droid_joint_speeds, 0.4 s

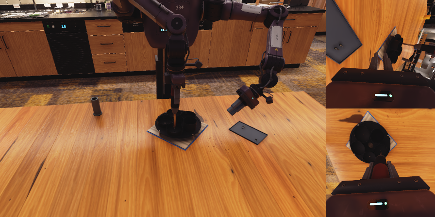R joints 122 6 -131 92 -52 31 -102, 501 -27 969, 0 0 -100, 99 12 0, 37. L joints 77 74 -110 97 -29 33 -52, 463 242 859, 15 -75 -65, 8 -64 76, 15. Torso joints 739. Base. Camera 1251 -133 1420, -83 6 -55, 8 100 -1

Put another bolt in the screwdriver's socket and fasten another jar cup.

[-0.02, 0.00, -0.01, 0.00, 0.01, -0.02, 0.00, 0.75, 0.03, -0.16, 0.20, -0.15, -0.46, -0.26, 1.24, 0.87, 0.000, 0.000, 0.000, 0.000]
